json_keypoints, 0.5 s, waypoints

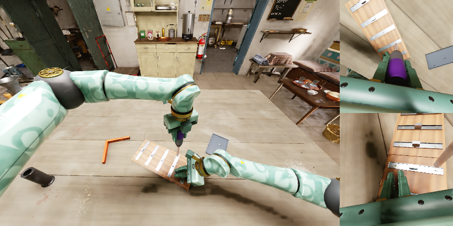R 358 -28 784, 6 71 -70, 100 -7 0, 10. L 434 -29 961, -1 0 -100, 43 -90 0, 33. Base. Camera 165 2 1338, 73 2 -68, 2 -100 0
{"right": {"points": [351.0, -113.6, 867.7, 342.7, -27.0, 783.7, 372.5, -29.2, 783.9]}, "left": {"points": [435.3, -29.1, 1080.8, 445.6, -53.5, 960.8, 422.5, -5.3, 960.9]}, "base": [0.0, 0.0, 0.000]}

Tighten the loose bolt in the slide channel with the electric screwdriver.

{"right": {"points": [350.9, -113.0, 863.4, 342.5, -27.3, 778.5, 372.4, -29.5, 778.5]}, "left": {"points": [442.6, -32.3, 1072.2, 451.3, -52.5, 952.2, 432.6, -13.3, 952.1]}, "base": [0.0, -0.1, 0.000]}
